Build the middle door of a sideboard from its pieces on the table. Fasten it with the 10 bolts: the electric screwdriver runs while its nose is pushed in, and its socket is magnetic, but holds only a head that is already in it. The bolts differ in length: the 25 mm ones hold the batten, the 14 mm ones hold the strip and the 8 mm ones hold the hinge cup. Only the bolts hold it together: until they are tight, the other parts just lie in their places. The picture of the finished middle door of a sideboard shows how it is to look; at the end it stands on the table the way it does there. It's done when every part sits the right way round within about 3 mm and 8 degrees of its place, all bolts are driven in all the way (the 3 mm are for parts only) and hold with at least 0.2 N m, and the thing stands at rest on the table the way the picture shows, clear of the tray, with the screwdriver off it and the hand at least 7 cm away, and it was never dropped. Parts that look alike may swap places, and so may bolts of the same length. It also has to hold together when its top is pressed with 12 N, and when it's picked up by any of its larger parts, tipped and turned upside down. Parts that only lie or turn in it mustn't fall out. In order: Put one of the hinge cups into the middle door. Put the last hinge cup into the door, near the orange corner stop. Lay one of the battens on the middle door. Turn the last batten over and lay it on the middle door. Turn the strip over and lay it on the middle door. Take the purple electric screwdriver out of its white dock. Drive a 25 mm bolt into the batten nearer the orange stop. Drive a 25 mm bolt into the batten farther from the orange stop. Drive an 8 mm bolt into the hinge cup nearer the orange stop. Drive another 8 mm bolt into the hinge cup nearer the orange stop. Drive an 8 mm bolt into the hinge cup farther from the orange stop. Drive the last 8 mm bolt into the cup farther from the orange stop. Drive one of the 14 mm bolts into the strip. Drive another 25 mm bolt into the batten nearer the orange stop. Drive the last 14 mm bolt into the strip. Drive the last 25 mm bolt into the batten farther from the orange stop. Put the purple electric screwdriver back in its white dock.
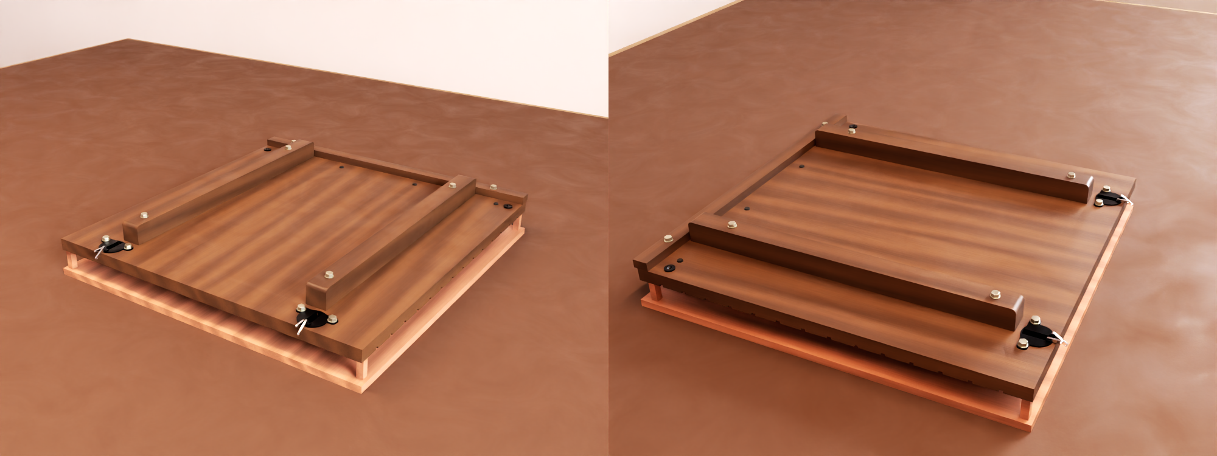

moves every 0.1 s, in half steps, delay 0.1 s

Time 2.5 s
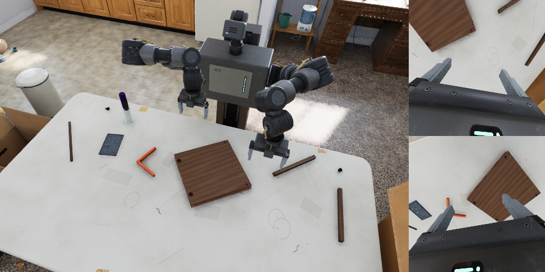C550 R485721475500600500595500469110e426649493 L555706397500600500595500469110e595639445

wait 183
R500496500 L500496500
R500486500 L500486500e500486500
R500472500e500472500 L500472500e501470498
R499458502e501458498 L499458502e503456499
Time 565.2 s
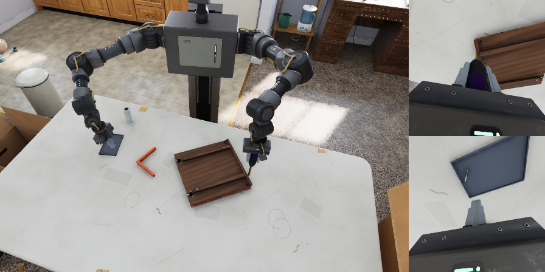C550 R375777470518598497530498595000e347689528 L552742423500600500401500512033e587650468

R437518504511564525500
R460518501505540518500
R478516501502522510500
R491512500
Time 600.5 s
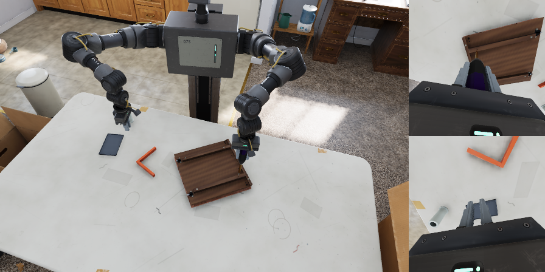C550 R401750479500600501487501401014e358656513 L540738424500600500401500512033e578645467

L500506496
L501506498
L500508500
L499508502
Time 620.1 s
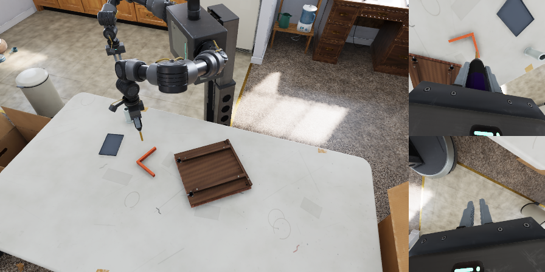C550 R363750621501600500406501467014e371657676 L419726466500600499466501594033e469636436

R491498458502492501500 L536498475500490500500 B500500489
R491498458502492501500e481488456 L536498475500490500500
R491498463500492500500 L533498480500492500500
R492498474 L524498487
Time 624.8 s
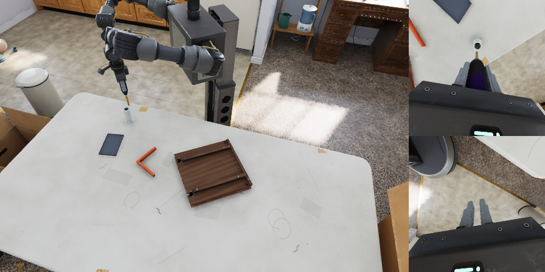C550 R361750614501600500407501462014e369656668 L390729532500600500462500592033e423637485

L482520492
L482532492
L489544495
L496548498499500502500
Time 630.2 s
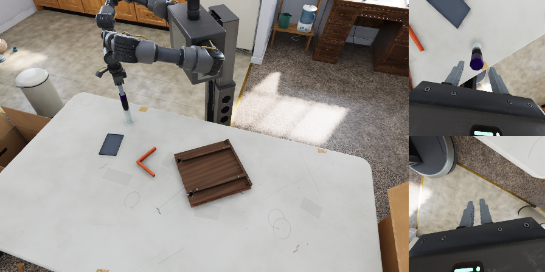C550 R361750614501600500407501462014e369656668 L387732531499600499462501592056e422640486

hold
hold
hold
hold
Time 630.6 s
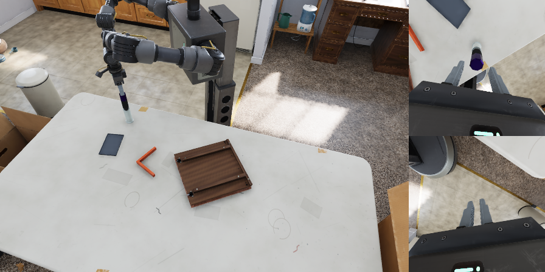C550 R361750614501600500407501462014e369656668 L387732531499600499462501592056e422640486

hold
hold
hold
hold
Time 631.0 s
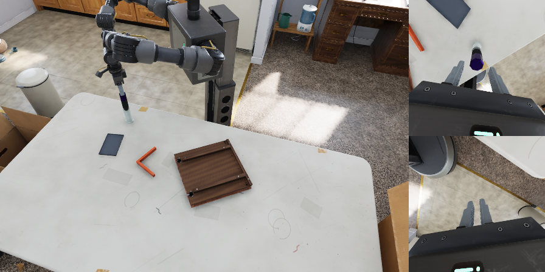C550 R361750614501600500407501462014e369656668 L387732531499600499462501592056e422640486

done
